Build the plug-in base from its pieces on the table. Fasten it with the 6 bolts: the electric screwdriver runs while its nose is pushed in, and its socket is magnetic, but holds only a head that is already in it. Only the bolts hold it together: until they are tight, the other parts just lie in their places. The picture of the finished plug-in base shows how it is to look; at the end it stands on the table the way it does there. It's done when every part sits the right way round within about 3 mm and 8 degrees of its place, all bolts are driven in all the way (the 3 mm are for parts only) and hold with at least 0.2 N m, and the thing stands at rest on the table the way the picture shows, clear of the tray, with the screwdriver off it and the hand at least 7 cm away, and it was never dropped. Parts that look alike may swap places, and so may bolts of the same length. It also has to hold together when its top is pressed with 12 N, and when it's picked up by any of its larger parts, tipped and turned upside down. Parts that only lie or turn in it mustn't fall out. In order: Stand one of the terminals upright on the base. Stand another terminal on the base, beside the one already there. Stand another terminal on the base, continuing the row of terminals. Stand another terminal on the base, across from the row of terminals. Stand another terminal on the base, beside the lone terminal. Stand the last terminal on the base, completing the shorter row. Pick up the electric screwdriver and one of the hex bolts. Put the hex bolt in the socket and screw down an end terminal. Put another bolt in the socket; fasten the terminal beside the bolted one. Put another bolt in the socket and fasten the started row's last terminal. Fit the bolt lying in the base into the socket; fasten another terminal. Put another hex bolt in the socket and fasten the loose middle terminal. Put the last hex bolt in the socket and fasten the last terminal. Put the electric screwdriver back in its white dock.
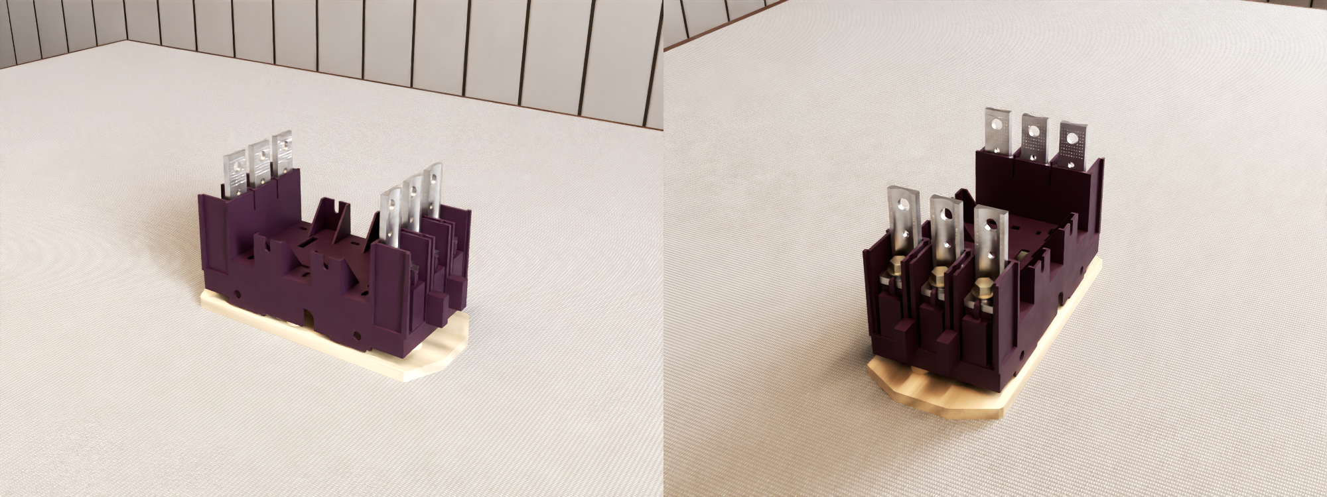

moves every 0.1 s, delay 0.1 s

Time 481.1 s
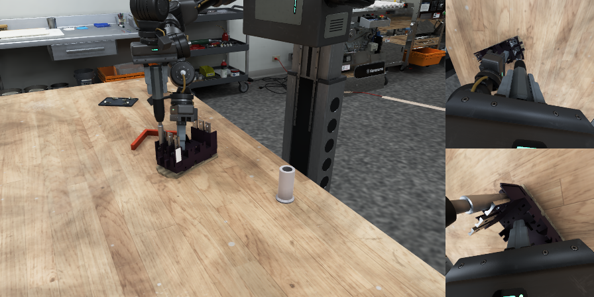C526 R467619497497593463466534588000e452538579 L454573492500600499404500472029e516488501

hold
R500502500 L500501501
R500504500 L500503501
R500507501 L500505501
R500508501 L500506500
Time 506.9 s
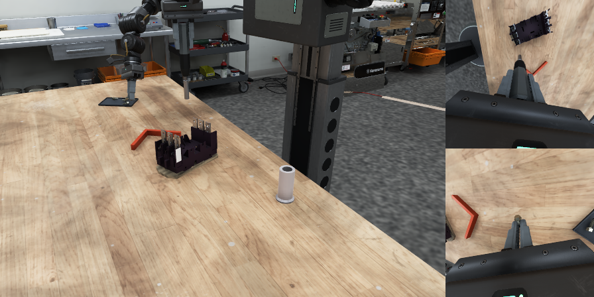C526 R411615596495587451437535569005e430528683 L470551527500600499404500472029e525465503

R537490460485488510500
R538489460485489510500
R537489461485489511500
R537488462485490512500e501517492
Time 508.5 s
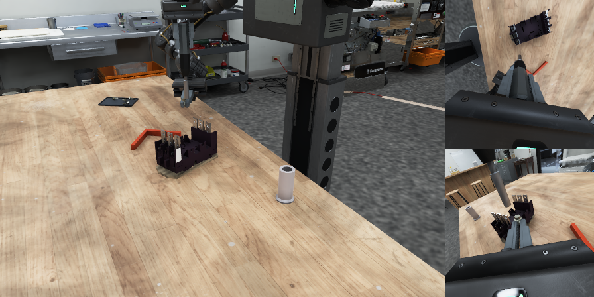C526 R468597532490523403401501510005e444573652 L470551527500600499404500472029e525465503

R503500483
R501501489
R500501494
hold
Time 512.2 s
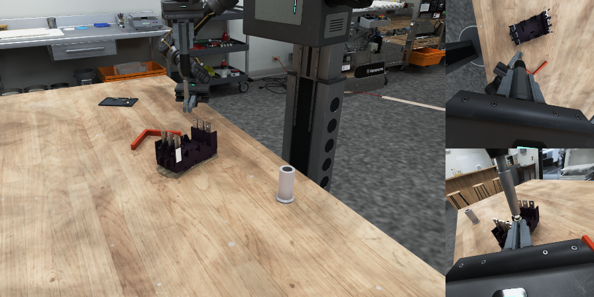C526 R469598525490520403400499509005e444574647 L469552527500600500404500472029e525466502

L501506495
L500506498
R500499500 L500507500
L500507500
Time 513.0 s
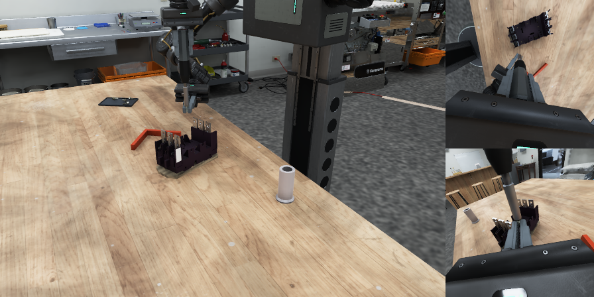C526 R469598525490521403400499509004e444574647 L469556525500600500404500472029e524468500

hold
hold
hold
hold
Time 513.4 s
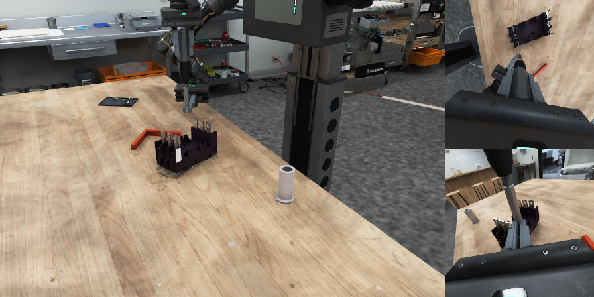C526 R469598525490521403400499510004e444574647 L469556525500600500404500472029e524468501

hold
hold
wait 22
R501499500500500500518
hold
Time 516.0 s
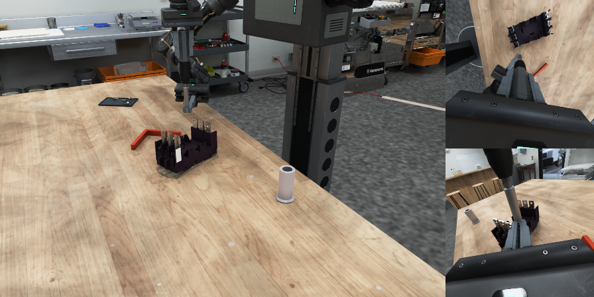C526 R469598525490521403400499510004e444574646 L469556525500600500404500472029e524469500

hold
R500500501
hold
R501500505
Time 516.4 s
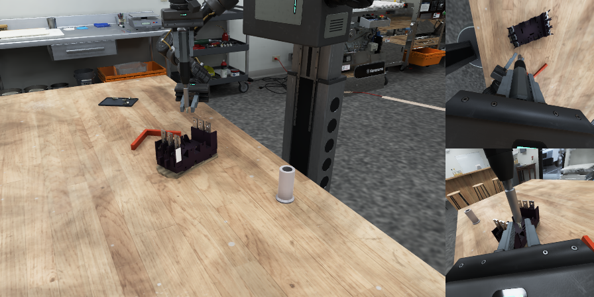C526 R469598525491520403400499509022e444574647 L469557525500600499404500472029e524469501

R501499510
R502497515 L500498499
R503496518500500500478 L499498497
R502495517502500498500 L497498491
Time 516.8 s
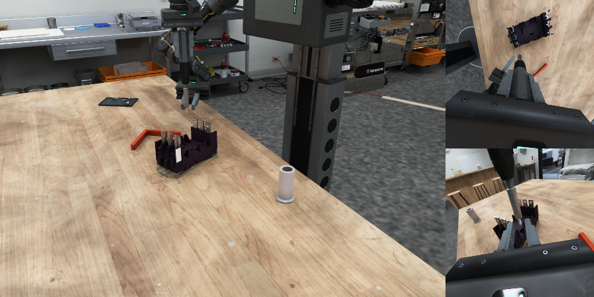C526 R470597530490521403400499510022e444573652 L469556525500600500404500472029e524469500

R502494513504501496500 L495498483
R501493501508502492500 L492497474
R500494490511503489500 L490496466
R499493481514504487500 L488494460
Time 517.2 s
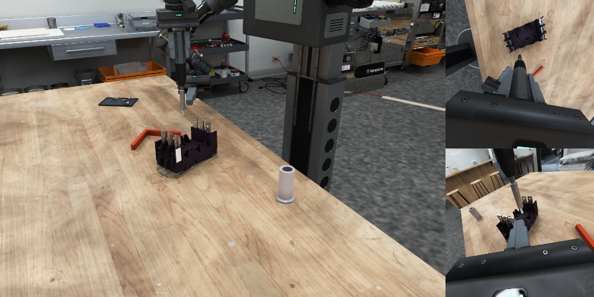C526 R470594532491532406401508513000e440568651 L466555515500600500404500472029e525469499

R499493477517505485500 L488494456
R497495476518506484500 L488495457
R497498476519508485500 L488496461
R497502475520510485500 L488497465
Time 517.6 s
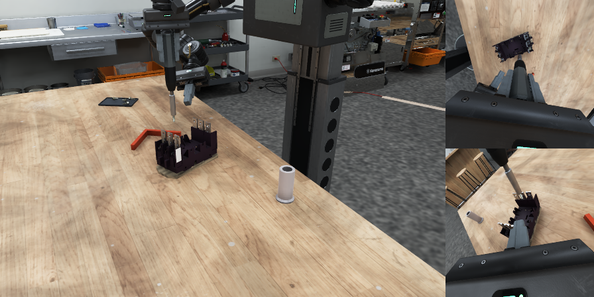C526 R470592522493555417407525525000e430551630 L461554497500600500404500471029e523472499

R497507473521511484500e501455429 L491499469
R497514472522513484500 L494501475e493507506
R497519472523514485500 L497506485
R498522474522514487500 L499511493
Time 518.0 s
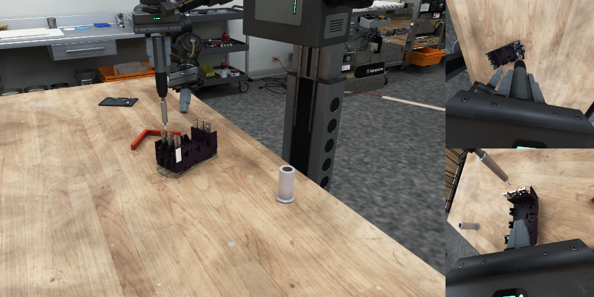C526 R468598509495579439420534550000e434537602 L457555486500600500404500472029e520475501

R498524478519513490500 L502515498
R498525482516511492500 L503516501
R499523485512508495500 L503517503e499513491
R500521488507505497500 L502516503
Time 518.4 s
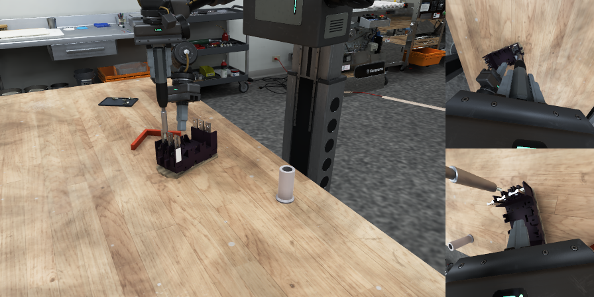C526 R467608501497591460434529569000e446536585 L458562486500600499404500472029e520480498

R500521490503503499500 L501513502
R499519493 L501509502
R499515495 L501505502
R499511496 L501502502
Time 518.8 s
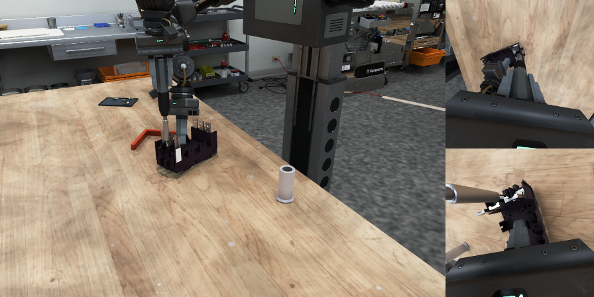C526 R467616497497593462436527572000e451539581 L459567486500600500404500472029e520483496

R500509497 L500500501
R500506498
R500502500500500500500
hold
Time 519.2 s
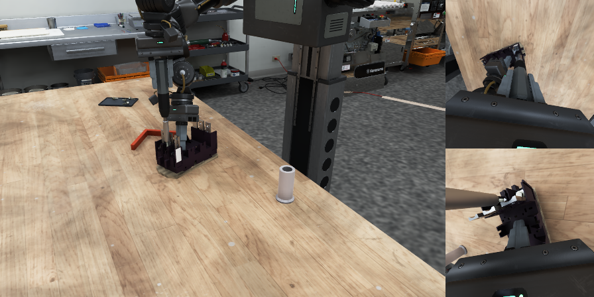C526 R466619497497593462436527572000e452540580 L458568486500600500404500472029e520483496

hold
R501499500
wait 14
L502500502
L502502503
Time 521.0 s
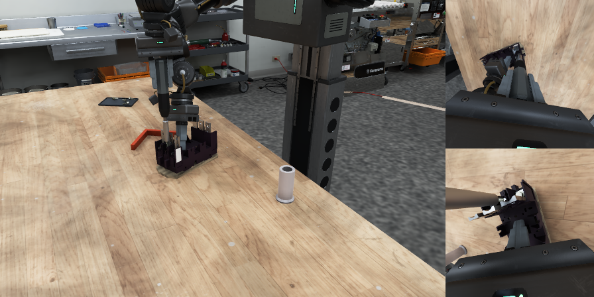C526 R467619496497593462436527572000e452540580 L459568487500600500404500472029e520483496

L502502502
L501501501
L500501501
L500502501
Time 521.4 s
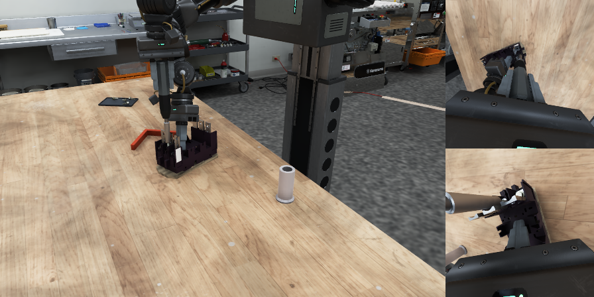C526 R467619496497593462436527572000e452540580 L459569487500600500404500472029e520484495

L501503501
L501503500
L501503500
L500504500
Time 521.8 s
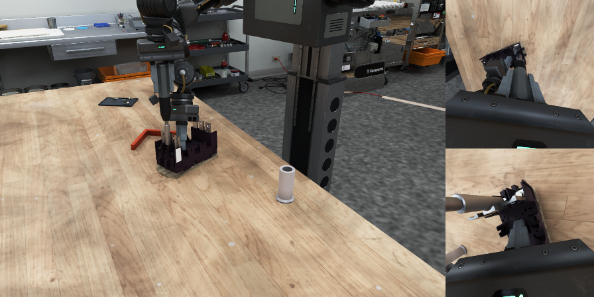C526 R467619496497593462436527572000e452540580 L459571487500600500404500472029e520485495

L500505501
L500504501
L501503501
L501502500
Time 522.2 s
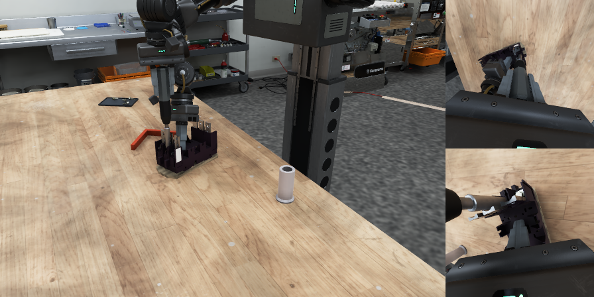C526 R467619497497593462436527572000e452540580 L459573487500600499404500472029e520486495

L500499500
L500499500
hold
hold
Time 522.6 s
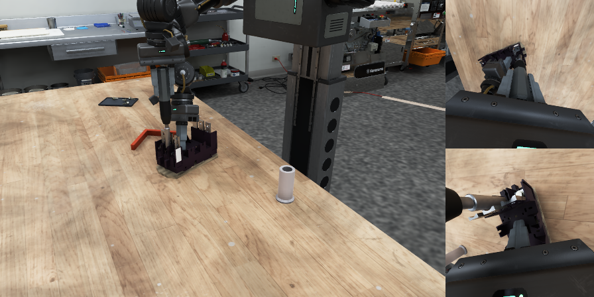C526 R467619496497593462436527572000e452540580 L459573487500600500404500472029e520486495

hold
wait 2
R500501500
R500503500 L500502500
R500506500 L500504500
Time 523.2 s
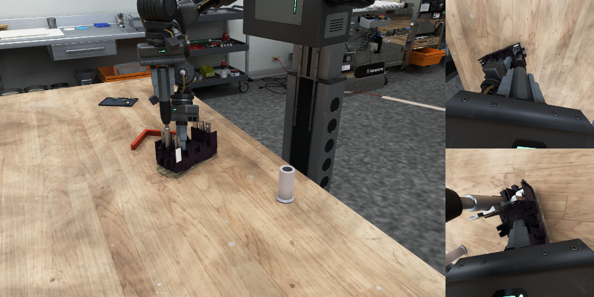C526 R467619496497593462436527572000e453540580 L459573487500600500404500472029e520487495

R500507500 L501506500
R500508500 L500506500
L500506499
R500509501 L499506499
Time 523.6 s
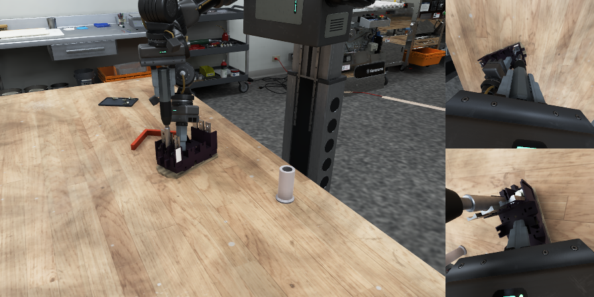C526 R467619496497592462436528572000e453541580 L459574488499600499404499472029e520487494

L499507499
L500507500
L500507500
L500507499
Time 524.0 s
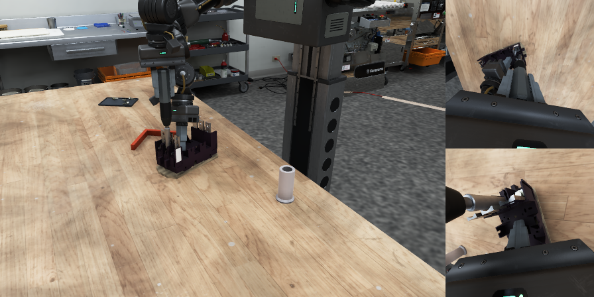C526 R467619496497592461436528572000e453541580 L459574488499600499404499471029e520488494

L500507499501500499500
L500508499
hold
hold
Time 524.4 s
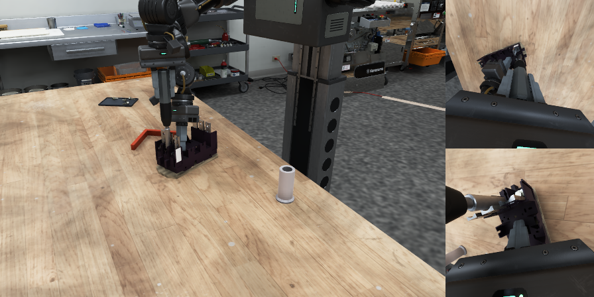C526 R467619496497592461436528572000e453541580 L459575488499600499404499471029e520488494

L500508500
hold
L500508500
hold
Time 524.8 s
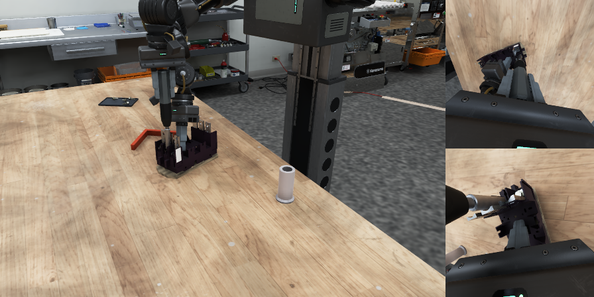C526 R467619496497592461436528572000e453541580 L459575488499600499404499471029e520488494

L500508499
hold
L500508500
L500508500
